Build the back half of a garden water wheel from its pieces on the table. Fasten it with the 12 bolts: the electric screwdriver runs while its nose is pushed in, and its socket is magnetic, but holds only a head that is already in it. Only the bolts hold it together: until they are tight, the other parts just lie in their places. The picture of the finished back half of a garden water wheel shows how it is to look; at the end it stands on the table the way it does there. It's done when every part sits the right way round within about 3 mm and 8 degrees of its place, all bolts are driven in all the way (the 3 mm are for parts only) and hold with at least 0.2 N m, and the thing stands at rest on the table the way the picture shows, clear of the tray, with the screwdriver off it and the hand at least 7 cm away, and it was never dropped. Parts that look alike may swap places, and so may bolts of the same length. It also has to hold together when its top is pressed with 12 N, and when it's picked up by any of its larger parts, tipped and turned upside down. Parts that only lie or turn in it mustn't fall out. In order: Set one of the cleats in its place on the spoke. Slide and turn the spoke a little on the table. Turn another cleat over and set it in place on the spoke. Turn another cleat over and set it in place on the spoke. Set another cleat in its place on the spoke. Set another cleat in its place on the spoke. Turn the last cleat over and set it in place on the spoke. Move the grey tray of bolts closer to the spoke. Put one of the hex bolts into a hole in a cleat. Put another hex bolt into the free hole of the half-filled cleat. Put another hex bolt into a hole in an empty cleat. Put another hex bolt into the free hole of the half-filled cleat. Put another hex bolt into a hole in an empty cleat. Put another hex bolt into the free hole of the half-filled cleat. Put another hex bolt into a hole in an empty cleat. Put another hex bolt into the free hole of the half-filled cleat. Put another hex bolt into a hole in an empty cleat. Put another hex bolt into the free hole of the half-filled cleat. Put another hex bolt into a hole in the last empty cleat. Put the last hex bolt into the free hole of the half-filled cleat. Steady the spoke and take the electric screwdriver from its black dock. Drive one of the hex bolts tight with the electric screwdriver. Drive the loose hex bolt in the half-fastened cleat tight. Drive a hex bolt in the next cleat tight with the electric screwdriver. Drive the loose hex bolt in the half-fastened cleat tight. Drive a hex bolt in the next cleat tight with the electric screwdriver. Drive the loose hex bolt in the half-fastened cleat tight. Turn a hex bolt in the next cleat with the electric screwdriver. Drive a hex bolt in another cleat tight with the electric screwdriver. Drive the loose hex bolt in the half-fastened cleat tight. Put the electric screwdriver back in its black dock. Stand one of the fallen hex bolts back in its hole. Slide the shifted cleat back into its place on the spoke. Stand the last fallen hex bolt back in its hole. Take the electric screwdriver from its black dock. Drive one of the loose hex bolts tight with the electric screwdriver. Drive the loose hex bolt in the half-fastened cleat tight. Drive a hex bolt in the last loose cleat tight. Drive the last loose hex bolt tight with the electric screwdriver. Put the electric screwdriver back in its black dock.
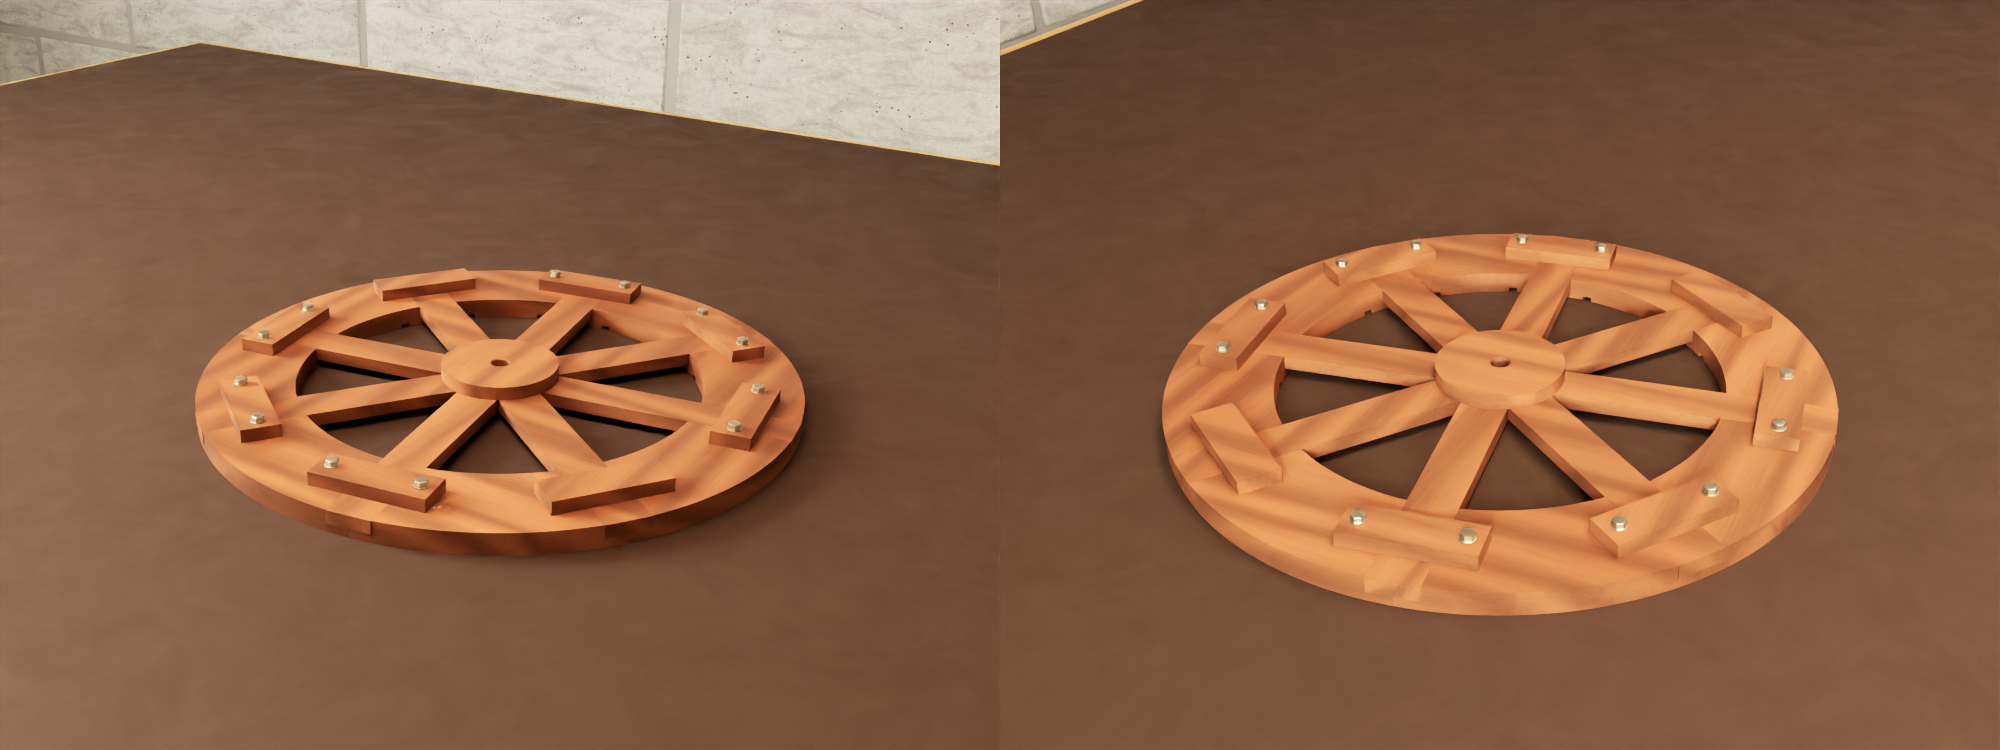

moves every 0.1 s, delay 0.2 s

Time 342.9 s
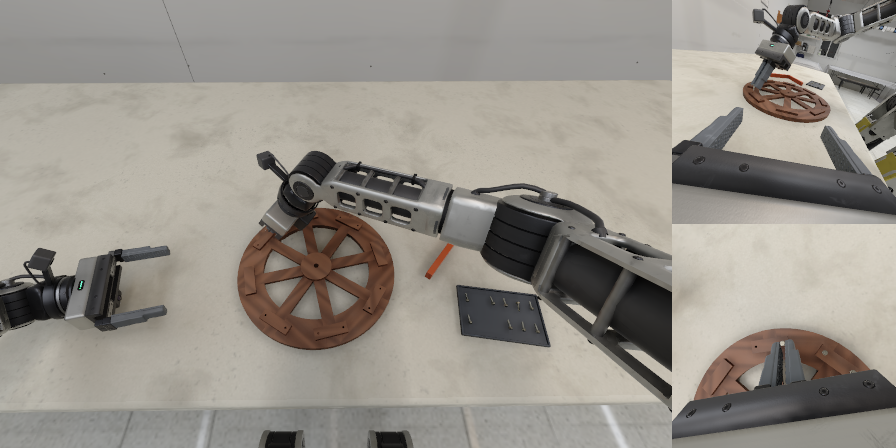C553 R468627347455586523547501588006e554567299 L428619314596511527527500404109e382562248 E500553

hold
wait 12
R500500500501500500500
R500501500502500499500
R500501500502500499500
R499501499
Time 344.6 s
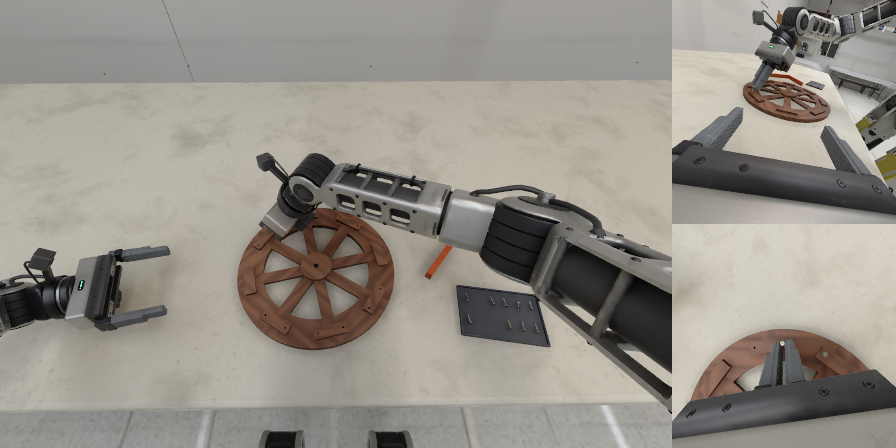C553 R469628347455586523547500588006e555567299 L428619314596511527527500404109e382562248 E500553

R499501499501499500500
R499501500500498500500
R500501500500498500500
R500501500500498500500
R500501500500497500500
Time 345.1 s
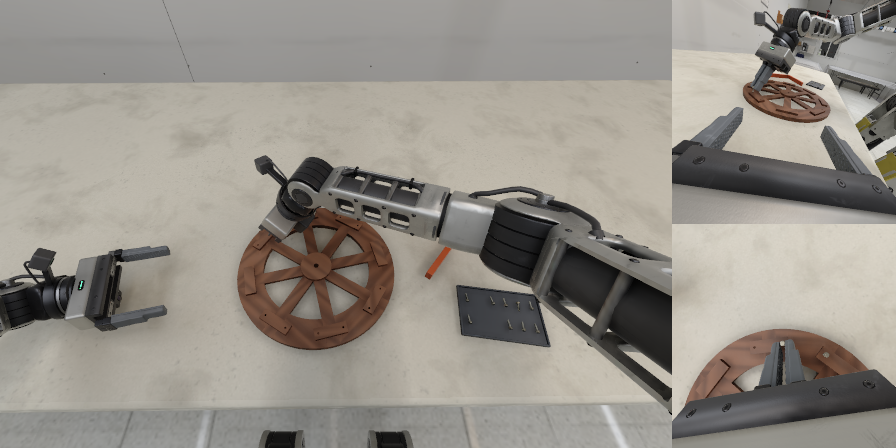C553 R468628347455586524545499589006e554567299 L428619314596511527527500404109e382562248 E500553

R500501500500497500500
R500500500500497500500
R500500500500497500500
R499500501500497500500
R499501501500497500500
